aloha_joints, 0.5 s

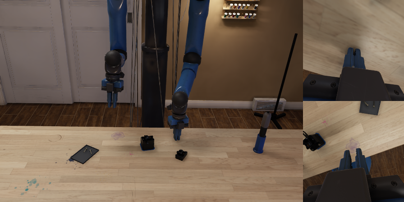R joints -1 -5 119 -3 -102 12, 434 -221 198, 20 -4 -98, -21 -98 0, 14. L joints -18 5 75 0 -80 32, 436 103 12, 0 0 -100, 25 -97 0, 4. Torso joints 781. Base. Camera 1633 -74 877, -88 3 -48, 2 100 3
[-0.306, 0.083, 1.314, -0.003, -1.398, 0.560, 0.04, -0.012, -0.094, 2.084, -0.046, -1.784, 0.206, 0.15, 0.781, 0.000, 0.000, 0.000]

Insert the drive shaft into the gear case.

[-0.307, 0.064, 1.415, -0.003, -1.480, 0.560, 0.00, -0.108, -0.166, 2.129, -0.049, -1.683, 0.111, 0.20, 0.781, 0.000, 0.000, 0.000]
